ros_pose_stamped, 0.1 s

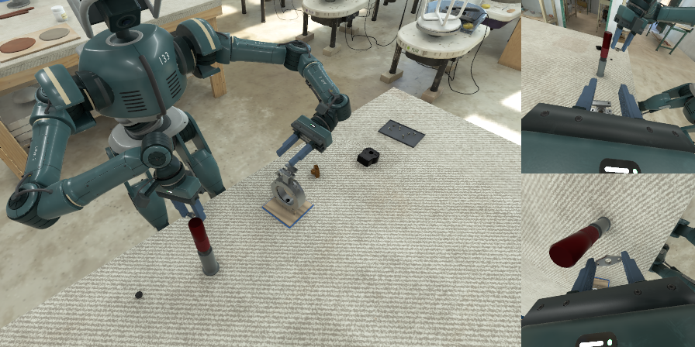R 471 -108 187, 17 8 -98, -89 -41 -19, 47. L 508 179 229, 0 -95 -31, -100 0 0, 40. Base. Camera 972 -251 836, -56 40 -73, 63 77 -5
right_pose: {position: {x: 0.4708, y: -0.1085, z: 0.1869}, orientation: {x: -0.838, y: 0.537, z: -0.053, w: 0.080}}
right_gripper: {position: 0.0465}
left_pose: {position: {x: 0.5075, y: 0.1789, z: 0.2292}, orientation: {x: 0.571, y: -0.573, z: 0.415, w: 0.417}}
left_gripper: {position: 0.0400}
base: {forward: 0.0000, left: 0.0000, turn_left: 0.000}

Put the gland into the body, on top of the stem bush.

right_pose: {position: {x: 0.4799, y: -0.0609, z: 0.1899}, orientation: {x: -0.818, y: 0.565, z: -0.062, w: 0.089}}
right_gripper: {position: 0.0380}
base: {forward: 0.0000, left: 0.0002, turn_left: 0.000}
